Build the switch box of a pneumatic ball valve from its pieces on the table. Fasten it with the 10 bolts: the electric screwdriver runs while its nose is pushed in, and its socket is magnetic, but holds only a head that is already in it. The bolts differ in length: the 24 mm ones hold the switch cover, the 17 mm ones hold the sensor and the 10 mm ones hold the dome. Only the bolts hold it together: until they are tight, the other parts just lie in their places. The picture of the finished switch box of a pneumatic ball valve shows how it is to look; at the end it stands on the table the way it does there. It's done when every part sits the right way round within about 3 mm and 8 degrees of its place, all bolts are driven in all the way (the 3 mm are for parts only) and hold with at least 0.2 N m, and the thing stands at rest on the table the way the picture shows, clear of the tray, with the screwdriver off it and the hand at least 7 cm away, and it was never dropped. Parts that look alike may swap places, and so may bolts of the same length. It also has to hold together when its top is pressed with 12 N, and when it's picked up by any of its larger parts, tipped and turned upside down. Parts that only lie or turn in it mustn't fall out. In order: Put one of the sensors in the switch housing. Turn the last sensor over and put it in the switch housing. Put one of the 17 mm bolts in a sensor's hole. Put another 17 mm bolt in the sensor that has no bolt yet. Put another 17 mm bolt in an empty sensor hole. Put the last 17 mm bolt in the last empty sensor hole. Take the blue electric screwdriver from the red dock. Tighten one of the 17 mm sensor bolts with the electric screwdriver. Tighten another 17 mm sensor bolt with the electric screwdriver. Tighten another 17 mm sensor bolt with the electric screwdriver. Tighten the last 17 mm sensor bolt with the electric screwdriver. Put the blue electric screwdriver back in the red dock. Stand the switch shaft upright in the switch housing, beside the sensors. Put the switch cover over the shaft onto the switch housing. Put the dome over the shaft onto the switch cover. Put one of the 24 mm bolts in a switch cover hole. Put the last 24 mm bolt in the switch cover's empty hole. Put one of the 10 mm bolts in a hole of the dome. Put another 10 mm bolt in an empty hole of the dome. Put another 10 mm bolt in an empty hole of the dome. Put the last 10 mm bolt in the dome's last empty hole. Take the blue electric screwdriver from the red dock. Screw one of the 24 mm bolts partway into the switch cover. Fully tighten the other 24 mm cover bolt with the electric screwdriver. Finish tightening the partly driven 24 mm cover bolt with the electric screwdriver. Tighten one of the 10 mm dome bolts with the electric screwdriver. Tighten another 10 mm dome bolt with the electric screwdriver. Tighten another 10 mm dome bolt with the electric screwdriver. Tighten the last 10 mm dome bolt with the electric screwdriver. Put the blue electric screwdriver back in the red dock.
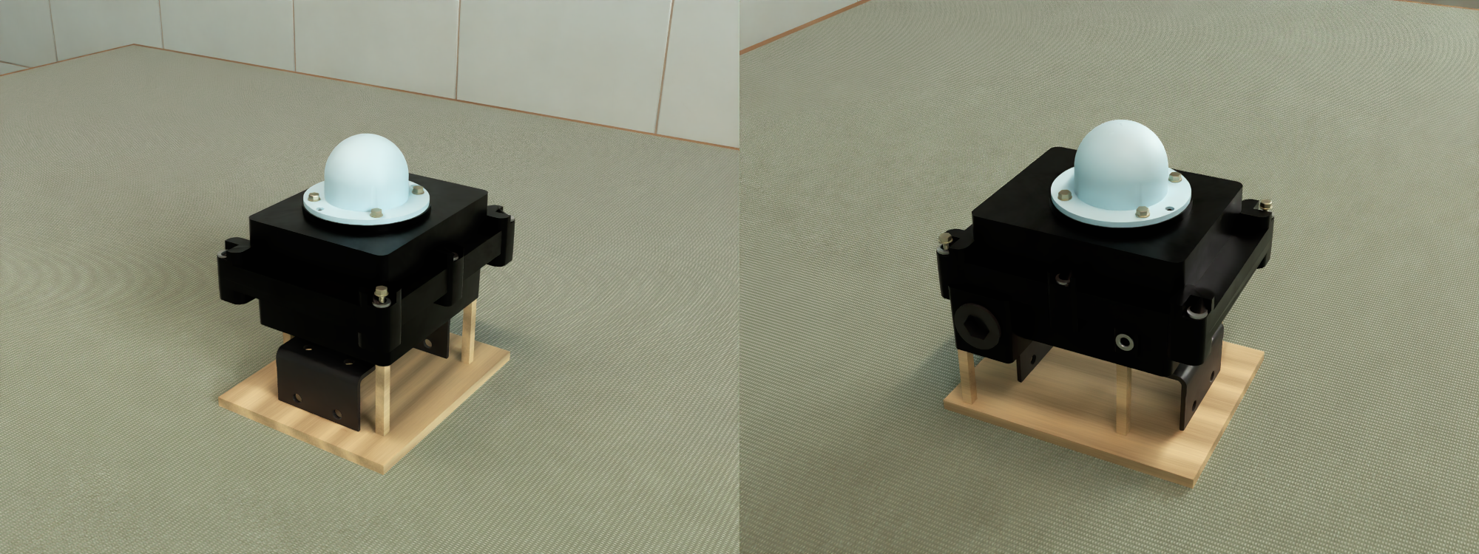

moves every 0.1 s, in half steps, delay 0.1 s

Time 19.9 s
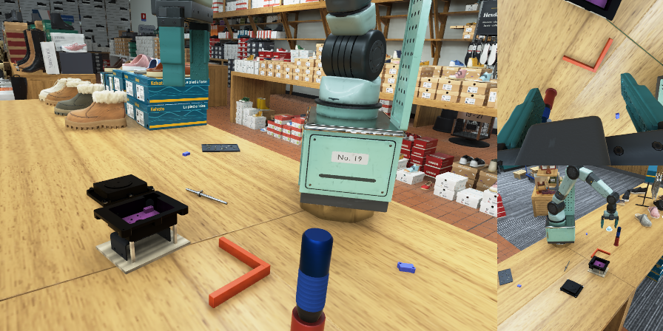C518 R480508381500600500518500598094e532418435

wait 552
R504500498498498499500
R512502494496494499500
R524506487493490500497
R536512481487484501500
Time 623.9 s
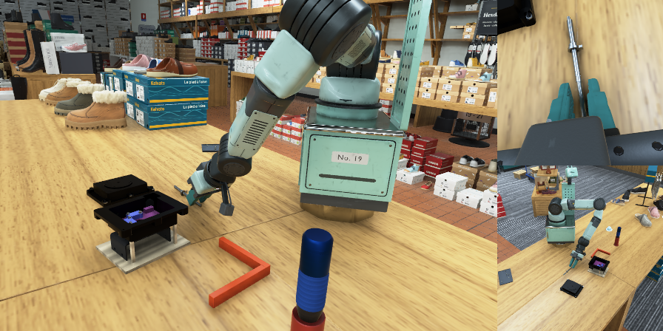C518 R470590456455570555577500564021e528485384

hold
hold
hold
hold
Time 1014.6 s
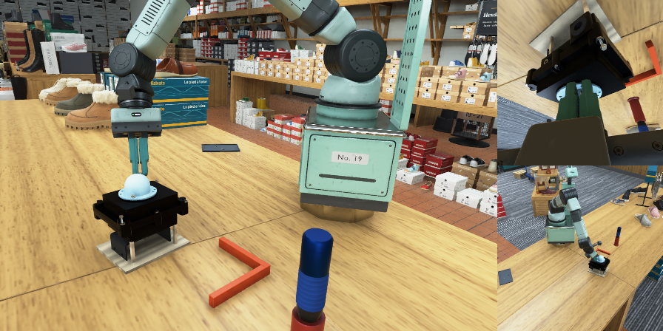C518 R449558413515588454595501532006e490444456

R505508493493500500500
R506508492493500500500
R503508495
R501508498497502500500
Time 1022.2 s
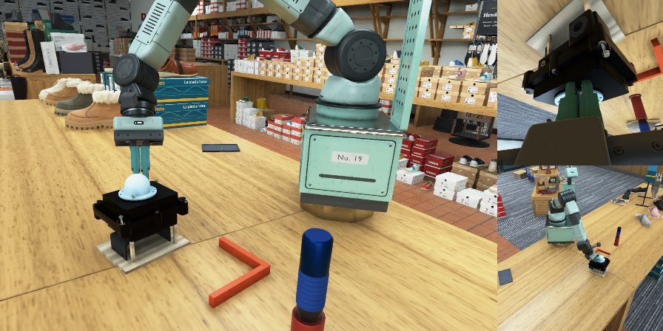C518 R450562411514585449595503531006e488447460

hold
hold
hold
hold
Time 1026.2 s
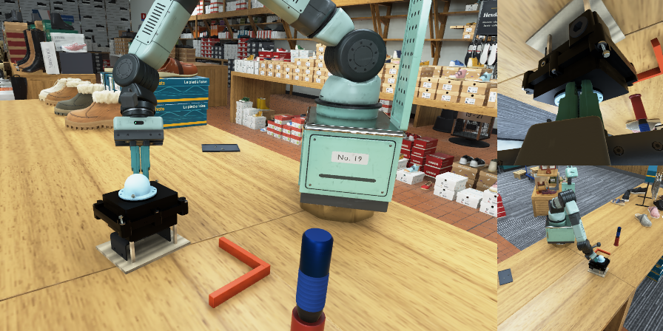C518 R450562411514585449595502531006e488447460

hold
hold
hold
hold
hold
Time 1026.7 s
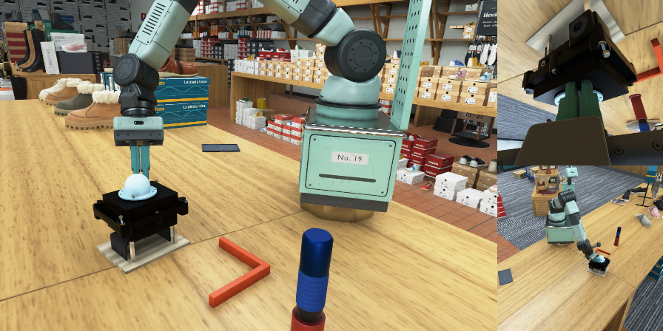C518 R450562411514585449595502531006e488447460

R500500500
R501500498500500500505
hold
hold
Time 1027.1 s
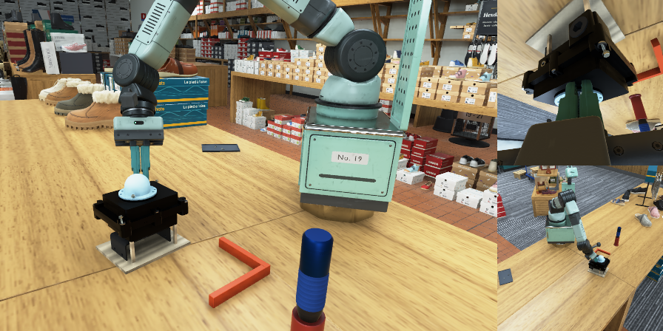C518 R450562411514585449595502531006e488447460

hold
R500498500
R499496502
R498492503
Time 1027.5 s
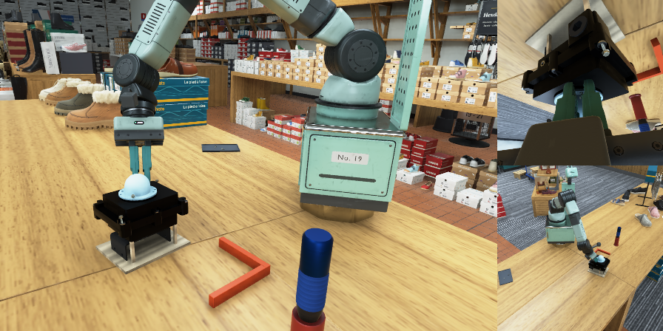C518 R450562411514585449595502531011e488447459

R495484507
R491478516502500501500
R485476531508502503500
R478478548512504504500
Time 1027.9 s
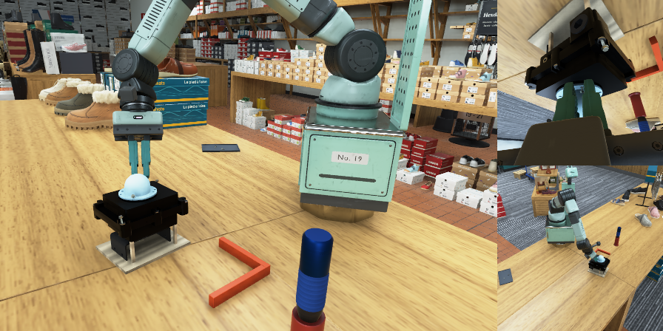C518 R450559412514585449595503531011e489445460

R468484566518506506500
R461492583524506505500
R460496591525508506500
R459500603528510505500
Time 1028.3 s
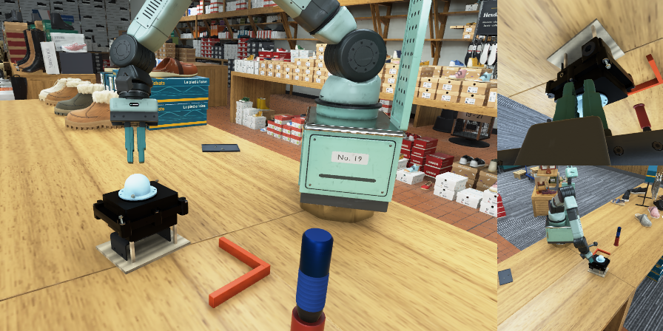C518 R443555426509591460596502528011e492441459

R462504608530510506500
R469508606528510505500
R474508606527510504500
R478506607525510503500
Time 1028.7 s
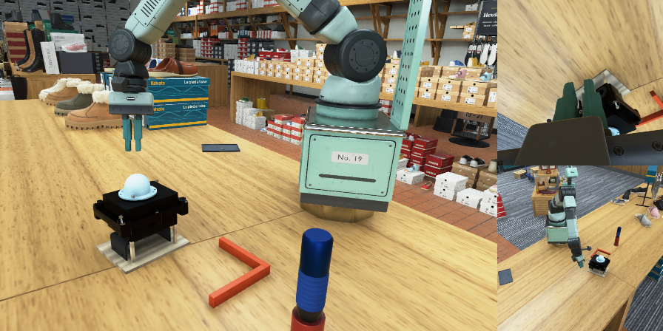C518 R436555445504597477598502522011e492441459

R482506608524510505500
R487508608524510505500
R492510612523508502500
R497510611522508501500
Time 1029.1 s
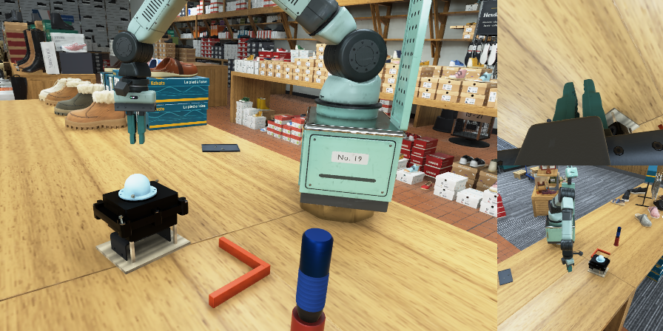C518 R431557471499600496599501514011e490443460

R500512610522510501500
R504514608520510502504
R510514607519510501500
R515514606517510500500
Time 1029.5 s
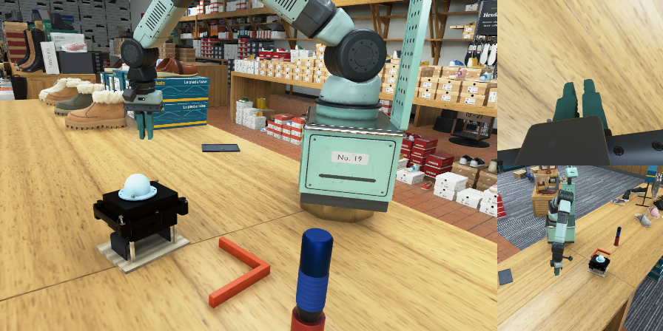C518 R430560495499599511600500507011e487447464

R518514606517510500497
R522516604516508499500
R525518603516508499500
R529520604514510500500
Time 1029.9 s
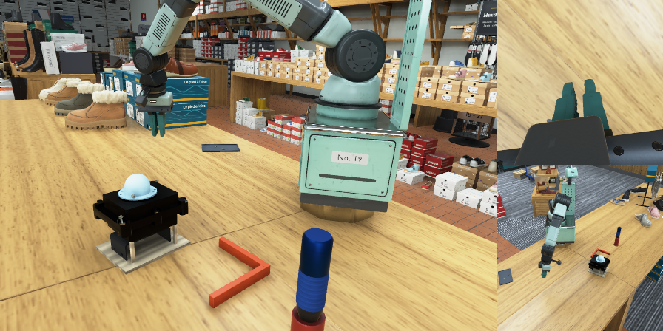C518 R434563517500597523600500501012e484451469

R533520599513510499500
R536520594511508498500
R541520598511508498500
R543520592510508500500
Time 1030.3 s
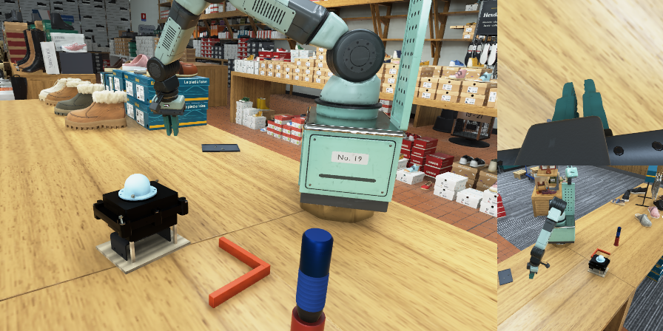C518 R441567539503595532600499494012e482457477

R547522590510510500500
R551524588507510500500
R555524585506508499500
R557526582506508499500
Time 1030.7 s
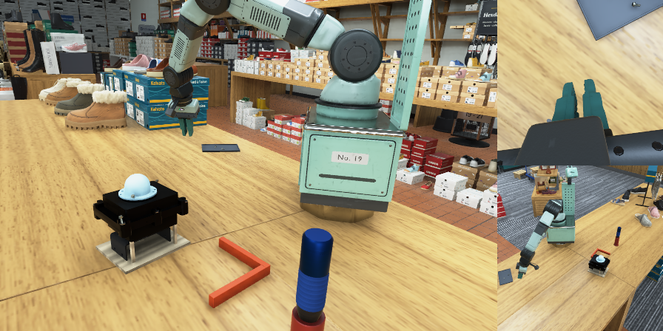C518 R450572558506592538599499487012e482462487

R558526581506508499500
R557526575506508499500
R553526567503508500500
R543522550
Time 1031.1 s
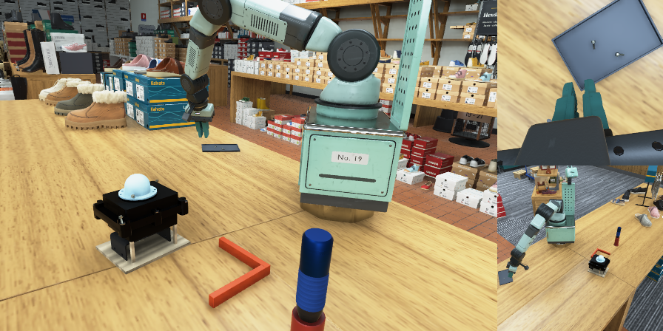C518 R461577574508591540598499482012e483467499

R533516536500504500500
R519510521
R507506510
hold
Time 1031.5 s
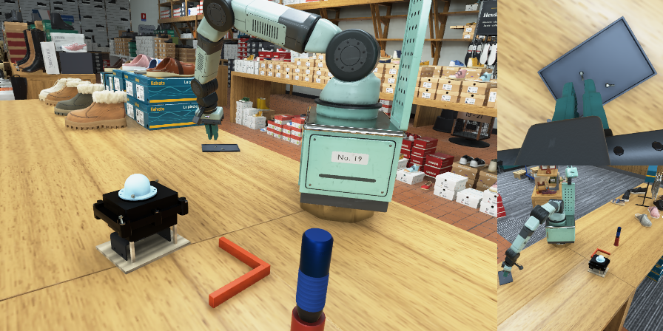C518 R470581584510591540597499478012e485470506

hold
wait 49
R502500501
R502504504
R503508507502500501500
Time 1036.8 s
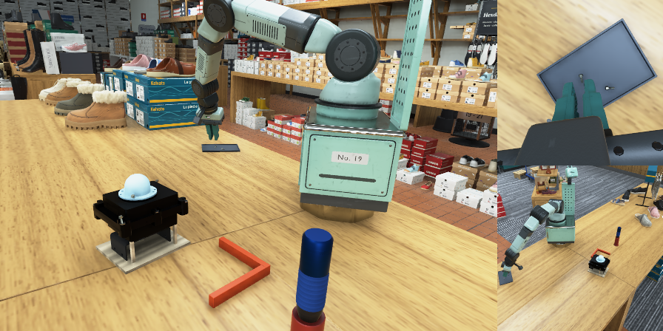C518 R470582584510591541597499478012e485470507

R504512512
R506514516
R505516521
R505518521500498500500
